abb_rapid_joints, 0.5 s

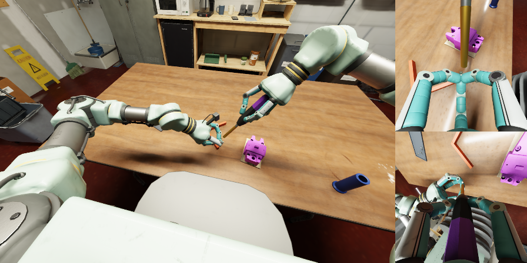R joints 95 39 -81 100 -88 96 -19, 450 -77 245, -21 51 -84, -63 -72 -28, 25, tips 0 -19 145, 19 11 145, -17 10 145. L joints 73 43 -88 127 -132 48 -55, 431 -5 105, 22 -73 -64, -73 -56 39, 0, tips 0 8 131, 7 -4 131, -6 -4 131. Torso joints 288. Base. Camera 101 16 557, 61 14 -78, 22 -98 0
T_ROB_R: MoveAbsJ [95.3,39.0,-80.5,100.5,-87.7,95.6,-19.4], vmax, fine, tool0;
T_ROB_R: g_MoveTo 24.6;
T_ROB_R: Set_thumb [0.0,-19.3,145.4];
T_ROB_R: Set_index [19.0,11.2,145.4];
T_ROB_R: Set_middle [-17.1,9.5,145.2];
T_ROB_L: MoveAbsJ [72.8,42.6,-88.2,127.0,-131.8,47.8,-54.8], vmax, fine, tool0;
T_ROB_L: g_MoveTo 0.0;
T_ROB_L: Set_thumb [0.0,8.1,131.4];
T_ROB_L: Set_index [7.0,-4.1,131.4];
T_ROB_L: Set_middle [-6.4,-3.7,130.9];
Set_torso [288.0];
Set_base [0.0,0.0,0.0];

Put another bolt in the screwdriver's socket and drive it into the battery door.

T_ROB_R: MoveAbsJ [93.8,39.2,-80.4,101.4,-88.6,92.6,10.7], vmax, fine, tool0;
T_ROB_R: g_MoveTo 9.9;
T_ROB_R: Set_thumb [2.0,3.7,132.4];
T_ROB_R: Set_index [-15.0,-7.8,118.4];
T_ROB_R: Set_middle [12.8,-3.7,125.1];
T_ROB_L: MoveAbsJ [72.8,42.8,-88.1,127.3,-131.9,47.9,-54.7], vmax, fine, tool0;
T_ROB_L: Set_thumb [0.0,6.7,130.6];
T_ROB_L: Set_index [4.2,-2.2,129.4];
T_ROB_L: Set_middle [-3.7,-2.0,129.0];
Set_base [0.0,-0.1,0.0];
